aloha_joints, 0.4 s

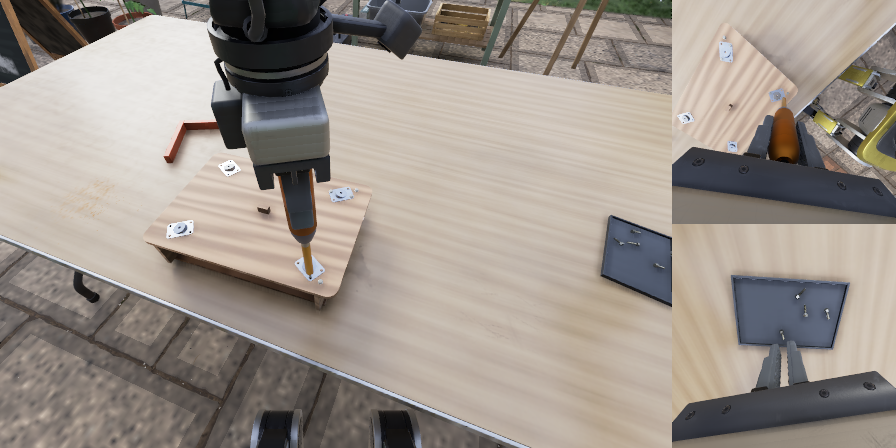R joints 37 88 -49 89 -92 78 -72, 359 -535 40, 0 0 -100, 96 -29 0, 10. L joints 109 24 -87 118 -69 91 15, 310 35 221, 0 -1 -100, -98 -18 0, 30. Torso joints 328. Base. Head 0 52. Camera 115 0 434, 62 0 -79, 0 -100 0
[1.904, 0.420, -1.510, 2.055, -1.212, 1.589, 0.256, 0.28, 0.642, 1.531, -0.849, 1.555, -1.601, 1.367, -1.259, 0.09, 0.328, 0.000, 0.000, 0.000, 0.000, 0.907]

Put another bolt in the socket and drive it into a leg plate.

[1.899, 0.420, -1.515, 2.059, -1.220, 1.584, 0.258, 0.00, 0.642, 1.532, -0.850, 1.555, -1.600, 1.367, -1.260, 0.09, 0.328, 0.000, 0.000, 0.000, -0.002, 0.907]
